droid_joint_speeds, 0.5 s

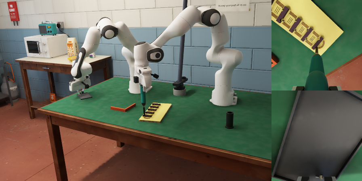R joints -8 35 -39 135 55 27 4, 335 -753 27, 0 0 -100, 99 -14 0, 20. L joints 16 18 22 116 -9 47 6, 537 0 208, 1 0 -100, 60 80 0, 34. Camera 1935 900 729, -79 -54 -30, -54 84 -7

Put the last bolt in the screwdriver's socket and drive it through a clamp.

[0.13, 0.07, -0.13, -0.02, 0.13, 0.08, 0.62, 0.83, 0.00, 0.00, 0.00, 0.00, 0.00, 0.00, 0.00, 0.99]
